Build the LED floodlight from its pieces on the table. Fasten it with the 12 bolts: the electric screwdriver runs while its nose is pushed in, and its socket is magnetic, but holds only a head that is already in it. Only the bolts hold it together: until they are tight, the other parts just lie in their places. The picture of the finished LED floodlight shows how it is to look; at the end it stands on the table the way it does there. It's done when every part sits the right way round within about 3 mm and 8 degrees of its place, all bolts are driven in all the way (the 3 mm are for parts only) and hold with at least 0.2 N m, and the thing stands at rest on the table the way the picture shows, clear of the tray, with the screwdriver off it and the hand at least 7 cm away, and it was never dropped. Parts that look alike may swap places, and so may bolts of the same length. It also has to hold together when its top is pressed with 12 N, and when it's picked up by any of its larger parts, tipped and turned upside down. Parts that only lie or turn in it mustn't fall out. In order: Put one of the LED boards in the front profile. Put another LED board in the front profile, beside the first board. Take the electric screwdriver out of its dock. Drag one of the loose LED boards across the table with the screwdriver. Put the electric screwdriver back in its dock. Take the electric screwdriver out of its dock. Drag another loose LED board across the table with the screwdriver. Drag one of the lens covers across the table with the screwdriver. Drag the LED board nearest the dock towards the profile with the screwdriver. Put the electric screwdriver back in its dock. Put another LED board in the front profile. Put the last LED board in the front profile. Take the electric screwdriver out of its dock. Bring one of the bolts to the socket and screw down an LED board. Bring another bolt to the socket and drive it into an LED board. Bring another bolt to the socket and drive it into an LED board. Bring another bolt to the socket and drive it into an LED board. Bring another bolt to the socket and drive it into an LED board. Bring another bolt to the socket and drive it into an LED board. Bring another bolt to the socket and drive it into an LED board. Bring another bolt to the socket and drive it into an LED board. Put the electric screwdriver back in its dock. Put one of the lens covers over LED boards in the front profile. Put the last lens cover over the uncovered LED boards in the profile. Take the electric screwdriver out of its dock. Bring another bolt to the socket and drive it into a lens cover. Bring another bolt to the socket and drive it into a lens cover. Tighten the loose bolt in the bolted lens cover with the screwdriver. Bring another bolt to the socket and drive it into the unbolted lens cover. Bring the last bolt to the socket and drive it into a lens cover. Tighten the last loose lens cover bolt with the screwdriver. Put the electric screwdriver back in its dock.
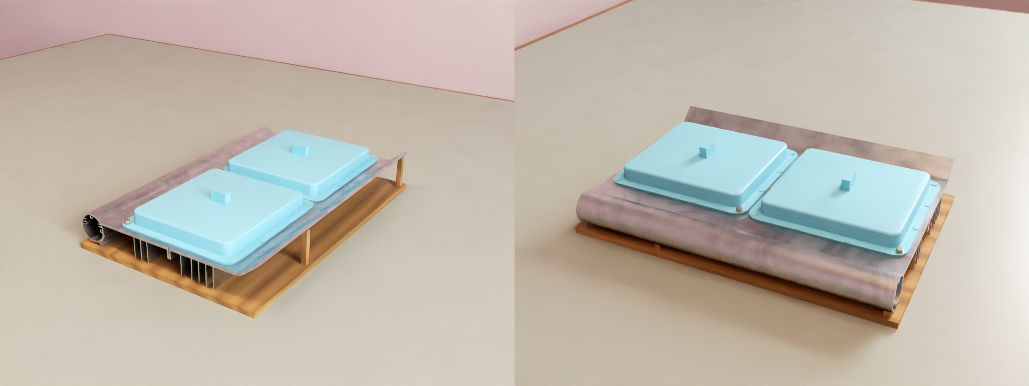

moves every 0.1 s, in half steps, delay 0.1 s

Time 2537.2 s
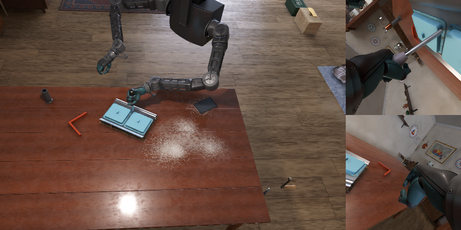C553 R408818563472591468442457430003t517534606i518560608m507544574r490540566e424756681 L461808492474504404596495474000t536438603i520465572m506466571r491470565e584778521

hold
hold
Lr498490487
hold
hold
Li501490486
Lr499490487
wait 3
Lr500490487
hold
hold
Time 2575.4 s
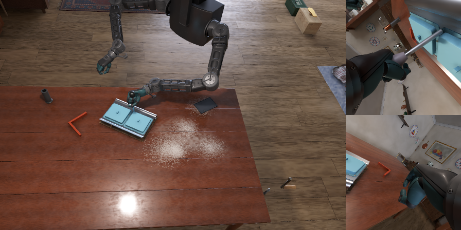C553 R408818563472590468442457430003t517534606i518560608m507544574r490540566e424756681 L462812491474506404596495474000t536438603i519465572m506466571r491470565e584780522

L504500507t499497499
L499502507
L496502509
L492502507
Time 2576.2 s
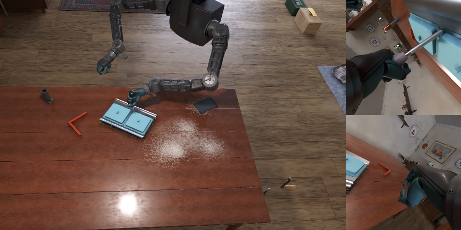C553 R408818562472590468442457430003t517534606i518560608m507544574r490540566e424756681 L461812492474505404596495474000t536438604i519465572m505466571r491470565e584781522

hold
Li502491486
hold
hold
Lt498497498
Lm500489489
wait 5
L501502502
L503504501
L504506498
L504508498
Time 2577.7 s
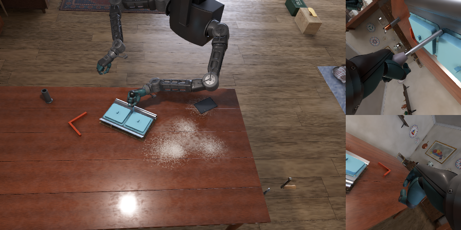C553 R408818562472590468442457430003t517534606i518560608m507544574r490540566e424756681 L462812491474506404596495474000t536437603i520465572m506466571r491470565e584781522

L503508501
L503508501r500490487
hold
Lm499489489
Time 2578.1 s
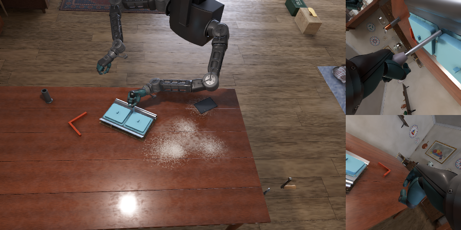C553 R408818562472590468442457430003t517534606i518560608m507544574r490540566e424756681 L462812491474506404596496474000t536437603i520465572m506466571r491470565e584781522

hold
hold
hold
L503508501
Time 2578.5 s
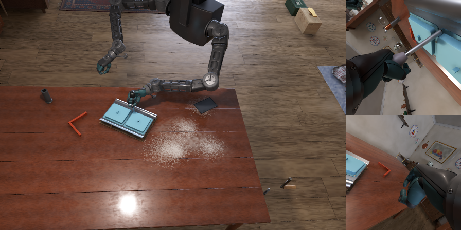C553 R408818562472590468442457430003t517534606i518560608m507544574r490540566e424756681 L462813491474506404596496474000t536437603i520465572m505466571r491470565e584781522

Lm500489489
hold
Lr499490487
hold
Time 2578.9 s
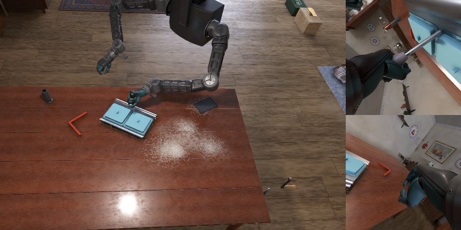C553 R408818562472590468442457430003t517534606i518560608m507544574r490540566e424756681 L462813491474506404596496474000t536437603i520465572m505466570r491470565e584781522

hold
L501502502
L500498500
L500498500
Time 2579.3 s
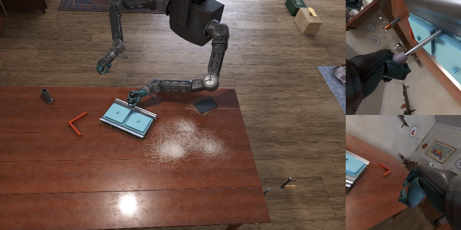C553 R408818562472590468442457430003t517534606i518560608m507544574r490540566e424756681 L462813491474506404596496474000t536437603i520465572m505466570r491470565e584781522

L501498502
hold
L500498500
hold
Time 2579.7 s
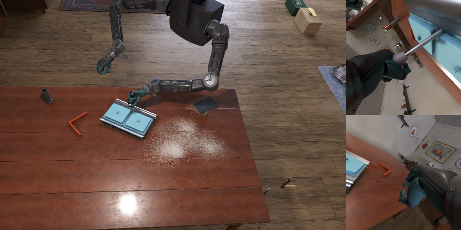C553 R408818563472591468442457430003t517534606i518560608m507544574r490540566e424756681 L462812491474506404596496474000t536437603i520465572m505466571r491470565e584781522

Lm500489490
hold
hold
hold
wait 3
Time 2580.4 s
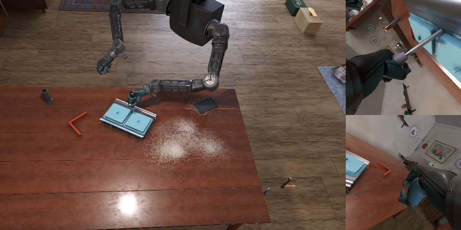C553 R408818563472591468442457430003t517534606i518560608m507544574r490540566e424756681 L462812491474505404596496474000t536437603i520465572m505466571r491470565e584781522

hold
hold
hold
Lm500489489
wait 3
Lr499490488
hold
hold
